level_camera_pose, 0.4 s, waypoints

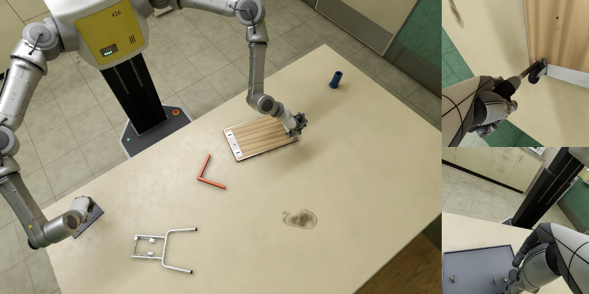R -599 1082 285, -8 100 -4, -8 3 100, 0, tips 18 40 122, 19 62 124, 7 46 80, -11 43 71. L 312 999 687, 79 30 54, -34 -53 78, 0, tips 25 -82 121, 25 -82 99, 6 -51 86, -12 -39 77. Base. Camera 1894, -4 88 47, 100 5 0
R350770321492600496492503600000t500500500i500500500m500500500r500500500 L578750422579530554466447578000t500500500i500500500m500500500r500500500 B500500500

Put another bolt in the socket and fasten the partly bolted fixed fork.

Rt500499501m500501500 L578751422579529555466447577000t504486489i500505499m500500496r499498494 B500499500
